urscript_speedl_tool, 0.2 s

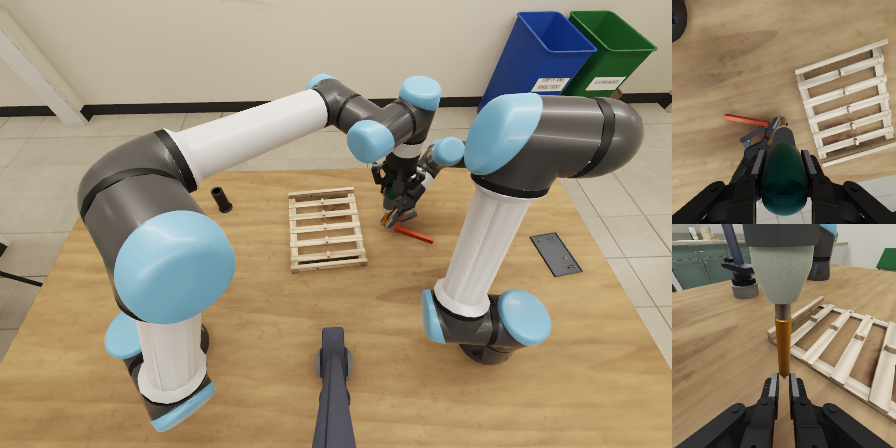R 170 782 507, -59 48 -65, -73 1 68, 11. L 154 601 490, -1 100 0, -98 -1 21, 37. Camera 850, 0 85 53, 100 0 0

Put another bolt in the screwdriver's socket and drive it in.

speedl(in_tool([-0.007, -0.002, -0.045, 0.00, 0.00, 0.00]), a=5) # right
rq_move(222) # right
speedl(in_tool([0.005, 0.000, -0.037, 0.00, 0.00, 0.00]), a=5) # left
rq_move(174) # left
